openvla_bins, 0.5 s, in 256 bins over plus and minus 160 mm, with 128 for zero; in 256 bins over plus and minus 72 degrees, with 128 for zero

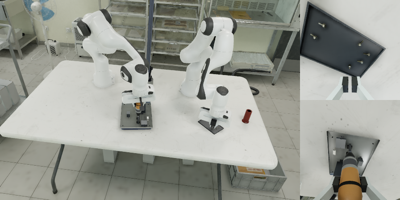R -71 28 1450, -8 69 72, -98 9 -20, 35. L 409 168 1522, -3 80 60, 91 28 -31, 6. Camera 1075, 4 -80 -60

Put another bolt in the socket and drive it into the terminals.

128 123 125 128 128 128 0 126 135 131 128 128 128 0
